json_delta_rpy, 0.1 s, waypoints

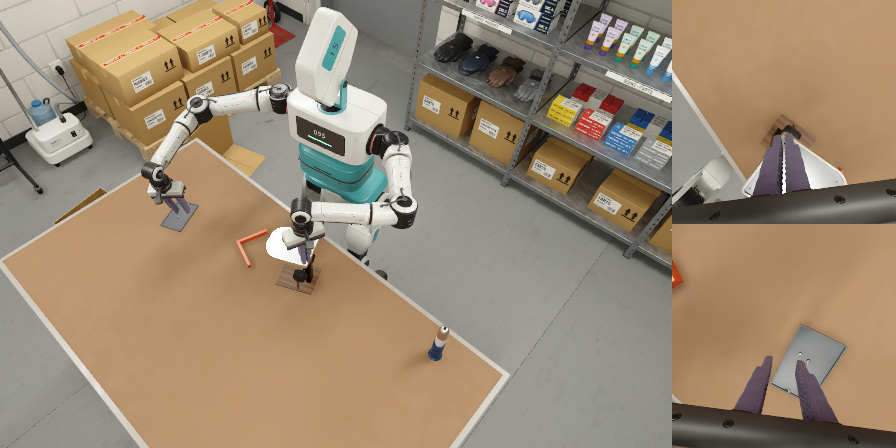R 483 -455 80, -18 5 -98, 49 -86 -13, 36. L 486 168 238, 0 0 -100, 86 -51 0, 5. Base. Camera 1201 757 1615, -51 -34 -79, -55 84 0

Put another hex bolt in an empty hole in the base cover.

{"right": {"position": {"x": -5.5, "y": -40.9, "z": -21.8}, "rotation": {"roll": -7.1, "pitch": -1.4, "yaw": -8.3}}, "left": {"position": {"x": 0.1, "y": -0.4, "z": 0.5}, "rotation": {"roll": -0.1, "pitch": 0.0, "yaw": 0.2}, "grip": 0.00}}
